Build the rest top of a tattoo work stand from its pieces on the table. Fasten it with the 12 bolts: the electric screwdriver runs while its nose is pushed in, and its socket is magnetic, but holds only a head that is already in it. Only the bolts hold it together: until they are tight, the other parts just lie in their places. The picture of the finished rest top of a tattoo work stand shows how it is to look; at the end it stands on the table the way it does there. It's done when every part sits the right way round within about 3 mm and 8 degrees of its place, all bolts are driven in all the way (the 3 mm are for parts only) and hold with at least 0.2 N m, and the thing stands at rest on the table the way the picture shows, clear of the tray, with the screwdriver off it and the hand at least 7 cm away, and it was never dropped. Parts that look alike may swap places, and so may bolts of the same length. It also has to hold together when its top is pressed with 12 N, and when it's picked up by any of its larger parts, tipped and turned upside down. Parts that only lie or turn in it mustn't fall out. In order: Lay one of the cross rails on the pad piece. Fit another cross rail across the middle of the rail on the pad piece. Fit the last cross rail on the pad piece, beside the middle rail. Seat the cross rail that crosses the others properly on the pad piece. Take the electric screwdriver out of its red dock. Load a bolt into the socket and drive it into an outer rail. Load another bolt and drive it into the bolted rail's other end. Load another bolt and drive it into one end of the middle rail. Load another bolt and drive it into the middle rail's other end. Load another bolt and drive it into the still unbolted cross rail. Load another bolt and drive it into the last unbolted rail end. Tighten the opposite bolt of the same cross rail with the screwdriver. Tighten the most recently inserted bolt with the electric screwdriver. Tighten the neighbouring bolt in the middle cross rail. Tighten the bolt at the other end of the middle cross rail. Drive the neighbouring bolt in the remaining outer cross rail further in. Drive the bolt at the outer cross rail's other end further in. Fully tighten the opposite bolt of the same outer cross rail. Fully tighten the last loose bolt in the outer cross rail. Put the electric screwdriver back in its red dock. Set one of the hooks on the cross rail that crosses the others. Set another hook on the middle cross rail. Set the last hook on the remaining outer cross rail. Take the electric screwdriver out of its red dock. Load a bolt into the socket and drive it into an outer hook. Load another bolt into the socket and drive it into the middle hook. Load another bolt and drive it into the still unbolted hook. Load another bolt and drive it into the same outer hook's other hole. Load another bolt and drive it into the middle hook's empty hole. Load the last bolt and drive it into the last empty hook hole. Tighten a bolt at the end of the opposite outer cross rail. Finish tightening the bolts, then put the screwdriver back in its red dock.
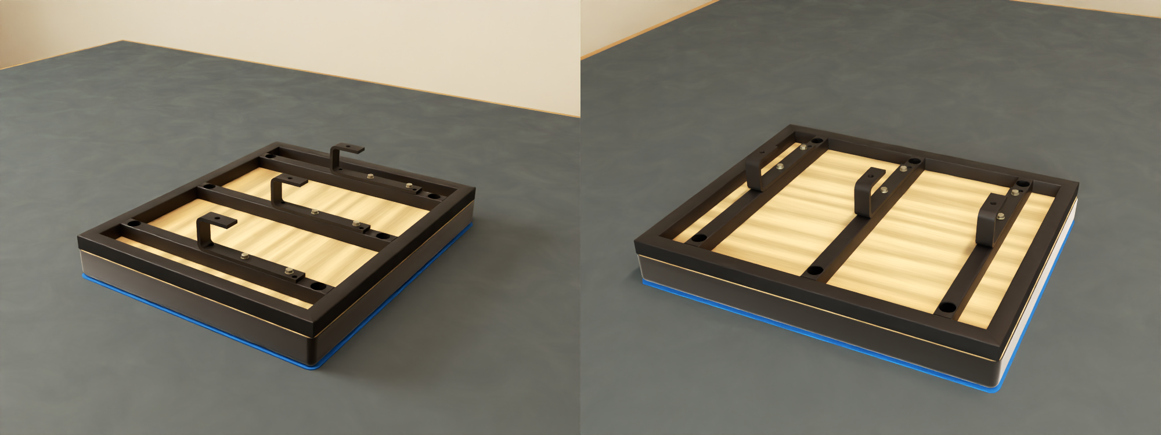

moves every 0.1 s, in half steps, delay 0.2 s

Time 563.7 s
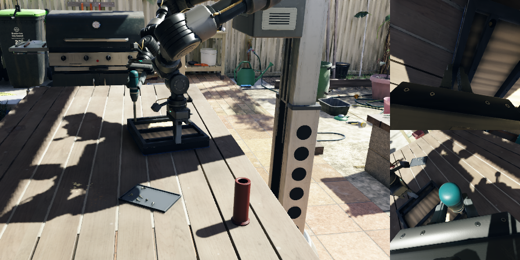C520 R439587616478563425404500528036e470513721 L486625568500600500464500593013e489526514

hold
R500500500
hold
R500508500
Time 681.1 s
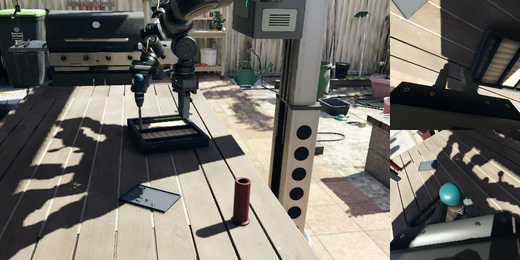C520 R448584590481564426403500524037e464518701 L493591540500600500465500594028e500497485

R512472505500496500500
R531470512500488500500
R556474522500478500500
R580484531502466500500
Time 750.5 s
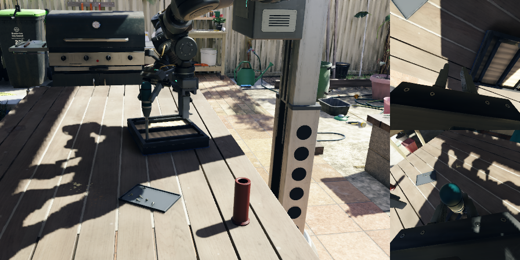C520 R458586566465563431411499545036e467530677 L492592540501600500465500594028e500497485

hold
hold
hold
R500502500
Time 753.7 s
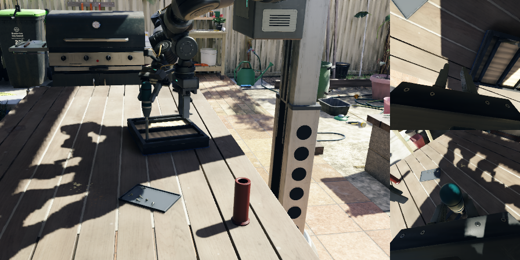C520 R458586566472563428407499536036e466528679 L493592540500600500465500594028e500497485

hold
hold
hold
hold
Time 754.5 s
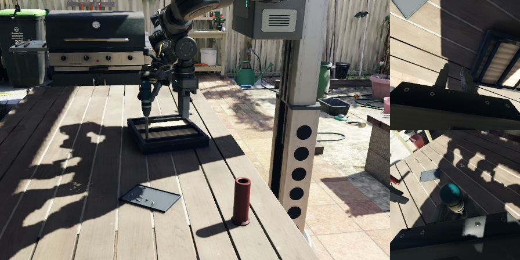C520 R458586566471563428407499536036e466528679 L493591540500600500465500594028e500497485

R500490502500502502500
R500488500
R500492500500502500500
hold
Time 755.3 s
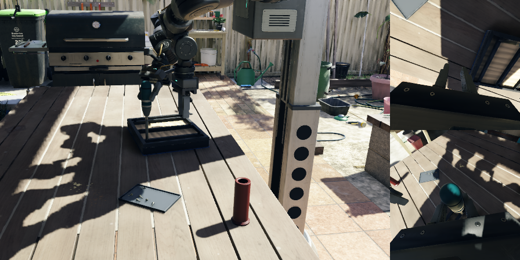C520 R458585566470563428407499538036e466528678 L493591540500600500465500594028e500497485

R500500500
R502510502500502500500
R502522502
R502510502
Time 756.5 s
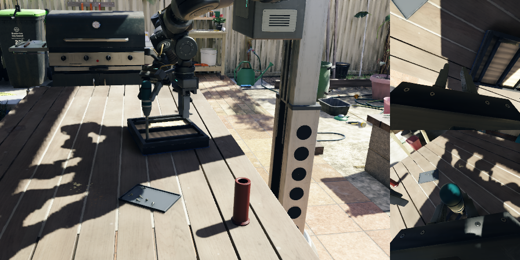C520 R458585566468563429408499540036e467529678 L493591540500600500465500594028e500497485

hold
R502498500
R502508500
R502524502
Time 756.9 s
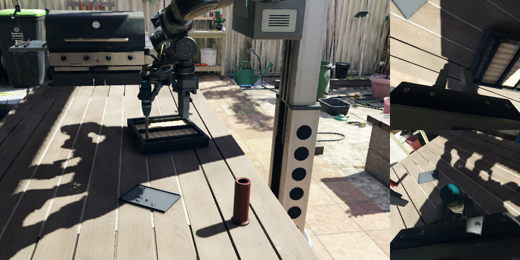C520 R458585566468563429409499540036e467529678 L493591540500600500465500594028e500497485

R500514502500502500500
R500492502
R500484500500502500500
R500490500500502500500
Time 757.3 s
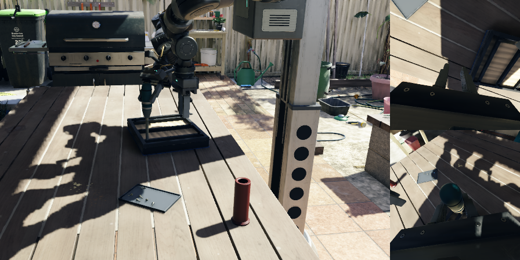C520 R458586566467563429409499541036e467530678 L493591540500600500465500594028e500497485

hold
hold
R502498502
hold
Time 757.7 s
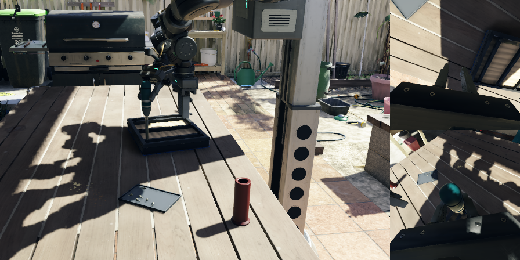C520 R458585566467563430409499542036e467529678 L493591540500600500465500594028e500497485

hold
hold
R500510502
R502524502500502500500
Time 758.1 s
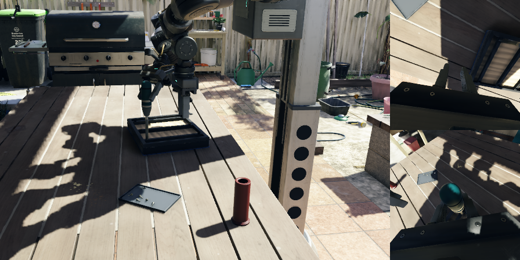C520 R458585566467563430409499542036e467530678 L493591540500600500465500594028e500497485

R500514502
R500492500500502500500
R498486500
R498492500500502500500
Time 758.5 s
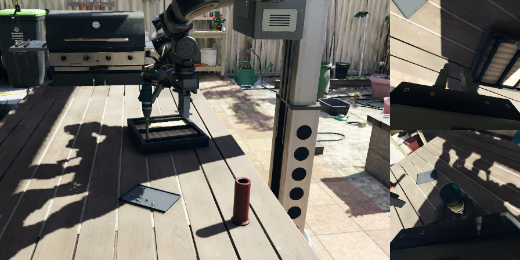C520 R458586566466563430410499543036e467530678 L493591540500600500465500594028e500497485

R500490500500502500500
R502492502
R502494502
hold
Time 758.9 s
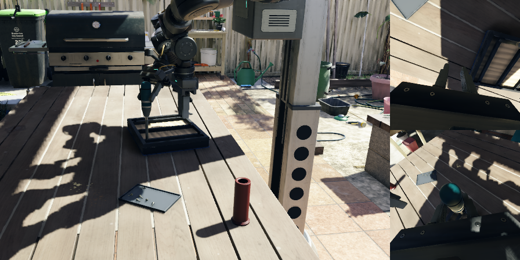C520 R458585566465563431410499544036e467530677 L493591540500600500465500594028e500497485

hold
hold
R500510502
R500522502500502500500
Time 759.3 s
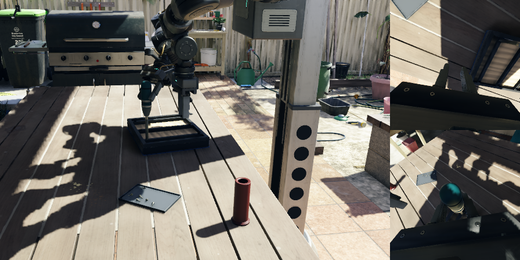C520 R458585566465563431410499544036e467530678 L492591540500600500465500594028e500497485

R500514502
R500492502
R500486500500502500500
hold
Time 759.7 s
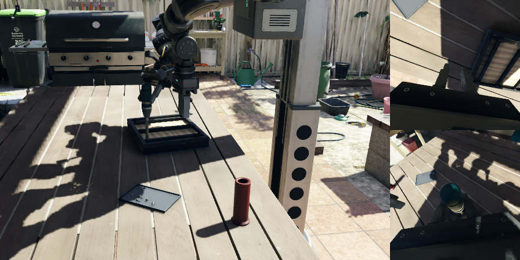C520 R458586566464563431411499545036e468531678 L493591540500600500465500594028e500497485

hold
hold
R502492502
hold
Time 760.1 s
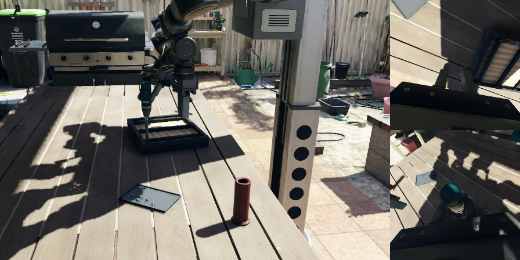C520 R458585566464563431411499545036e467531677 L493591540500600500465500594028e500497485

hold
hold
R500504500500502500500
R502516502
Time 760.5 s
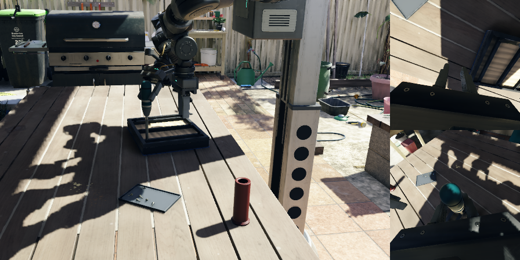C520 R458585566464563431411499545036e467530677 L492591540500600500465500594028e500497485

R502522502
R500502502500502502500
R500486502500502500500
R498486500
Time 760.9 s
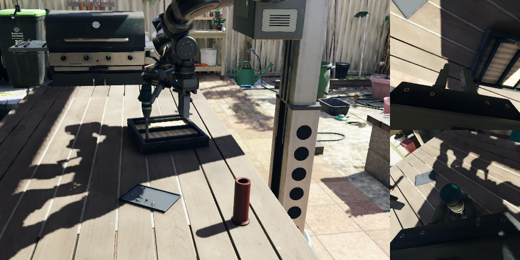C520 R458587566463563431411499546036e468532677 L493591540500600500465500594028e500497485

R500490500500502500500
Re498492494
hold
hold
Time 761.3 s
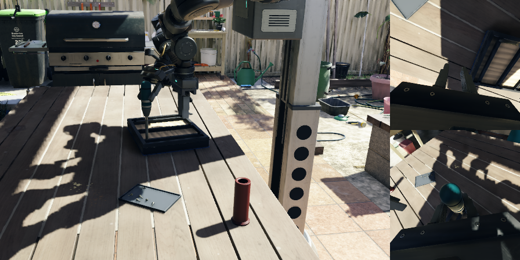C520 R458585566462563432412499548036e468531677 L493591540500600500465500594028e500497485

hold
hold
R500498500500496500500
R502498500500482500500
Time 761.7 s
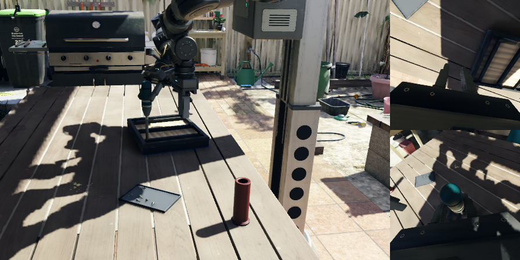C520 R458585566462563432412499548036e467530677 L493591540500600500465500594028e500497485

R502498500500472500500
R502498502500478500500
hold
hold
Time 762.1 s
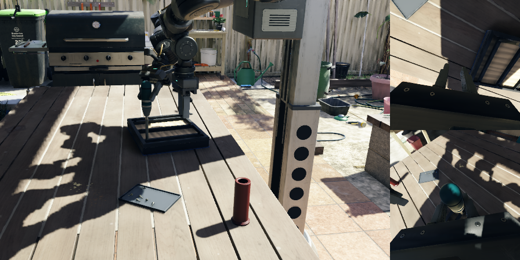C520 R458585566472563428407499536036e466528679 L493591540500600500465500594028e500497485

hold
hold
R500500500
R500514500
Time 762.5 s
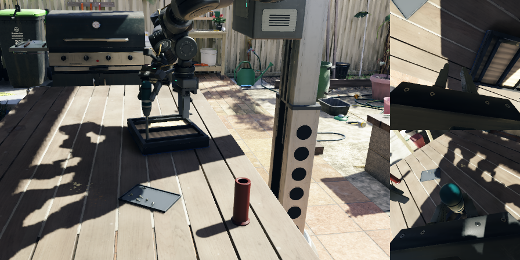C520 R458585566472563428406499535036e466527679 L493591540500600500465500594028e500497485

R500524500500502500500
R500508502
R500488502500502500500
R500486502500502500500
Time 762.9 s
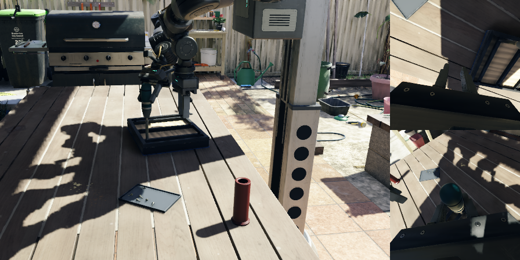C520 R458587566472563428407499536036e467529678 L493591540500600500465500594028e500497485

R500490500
hold
hold
hold
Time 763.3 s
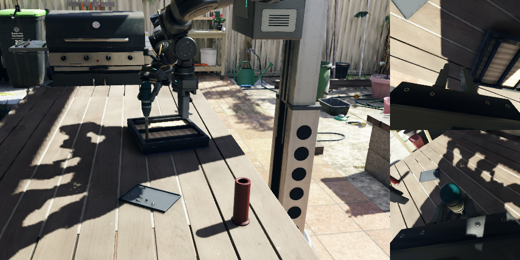C520 R458585566471563428407499537036e466528678 L492591540500600500465500594028e500497485

hold
hold
R500500500
R502512502500502500500
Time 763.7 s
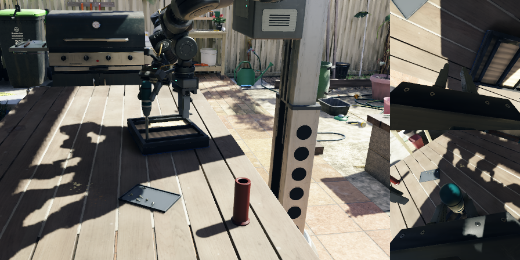C520 R458585566471563428407499537036e466528678 L493591540500600500465500594028e500497485

R502524502
R500510502
R500488502500502500500
R498486502
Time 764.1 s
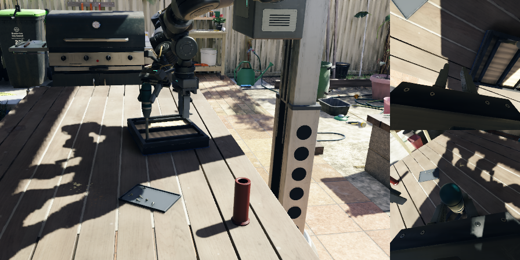C520 R458587566470563428407499538036e467529678 L493591540500600500465500594028e500497485

R500492500500502500500
hold
hold
hold
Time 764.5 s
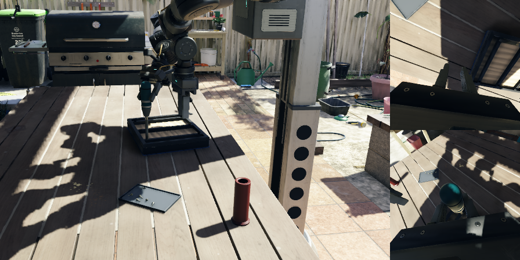C520 R458585566470563429408499539036e466528678 L492592540500600500465500594028e500497485

hold
hold
hold
R500510502500502500500
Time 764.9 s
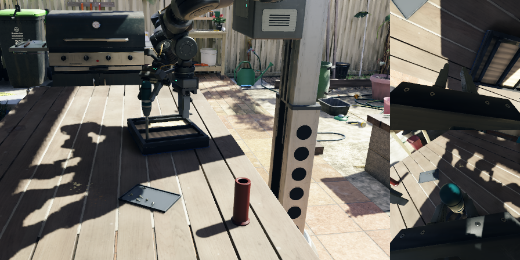C520 R458585566469563429408499539036e467529678 L493591540500600500465500594028e500497485

R500524502
R500512502
R500490502500502500500
R498484500
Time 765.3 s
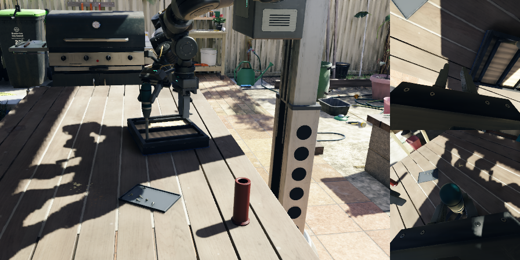C520 R458587566468563429408499540036e467530678 L493591540500600500465500594028e500497485

hold
hold
hold
R502498502500502502500
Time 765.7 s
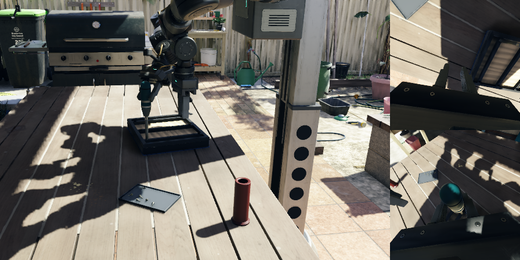C520 R457585566468563429409500540036e467529678 L492591540500600500465500594028e500497485

hold
hold
hold
R502498502
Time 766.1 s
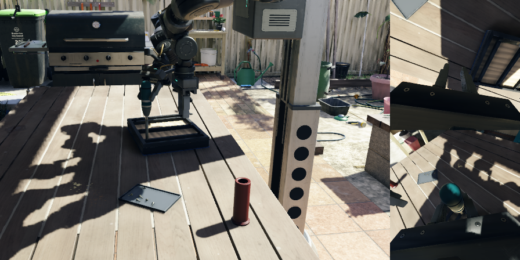C520 R458585566468563430409499541036e467529678 L493591540500600500465500594028e500497485

R502510502
R502526502
R500514502
R500488502500502500500
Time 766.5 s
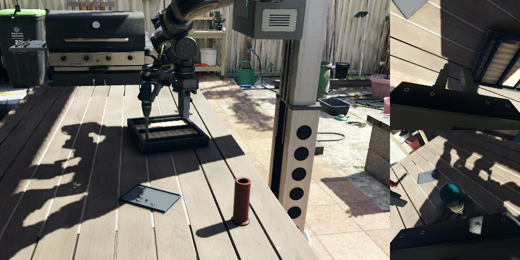C520 R458587566467563429409499541036e467530678 L493591540500600500465500594028e500497485

R498484500
hold
R500490500500502500500
R502494502
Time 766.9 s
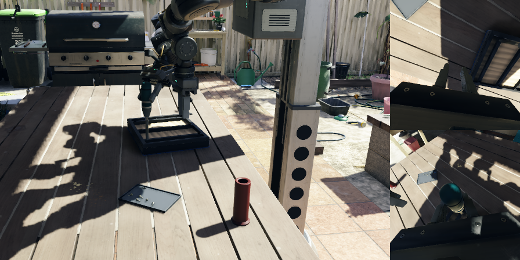C520 R458586566467563430409499542036e467529678 L492592540501600500465500594028e500497485

hold
hold
hold
R500500500
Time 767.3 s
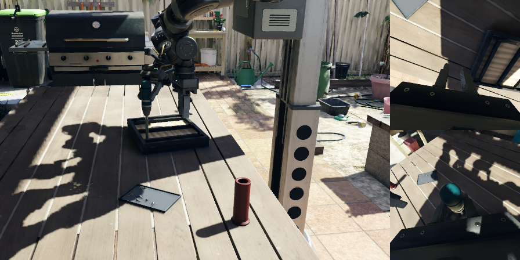C520 R458585566466563430410499543036e467529678 L493591540500600500465500594028e500497485

R502512502
R502524502500502502500
R502510502
R500488500500502500500
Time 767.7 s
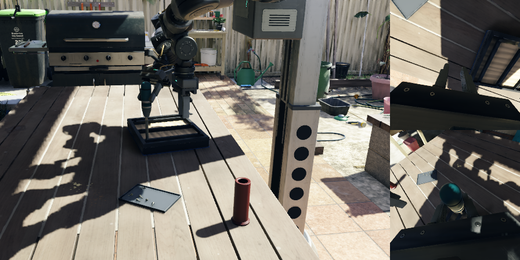C520 R458587566466563430410499543036e468531678 L493591540500600500465500594028e500497485

R498484500
R498490500500502500500
R500492500500502500500
hold
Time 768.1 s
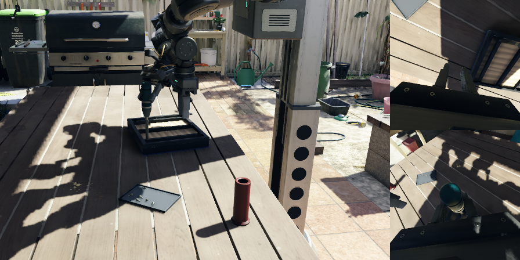C520 R458586566465563431410499544036e467530678 L492592540501600500465500594028e500497485

hold
hold
R500498500
hold
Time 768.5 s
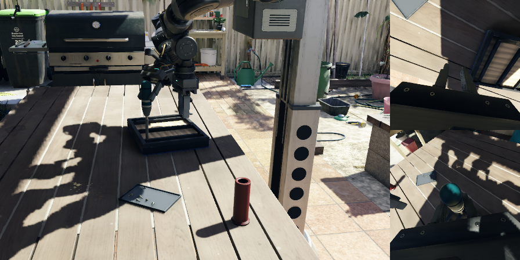C520 R458585566465563431411499545036e467530677 L493591540500600500465500594028e500497485

R502510502
R502524502
R502514502500502500500
R500488502
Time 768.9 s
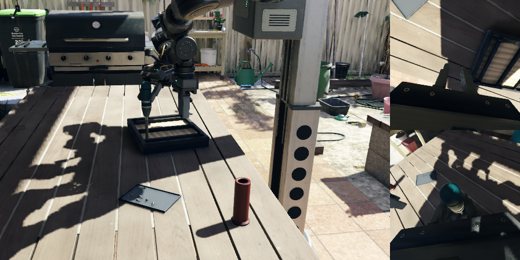C520 R458587566465563431411499545036e468531677 L493591540500600500465500594028e500497485

R500484500500502500500
R498490500500502500500
hold
hold
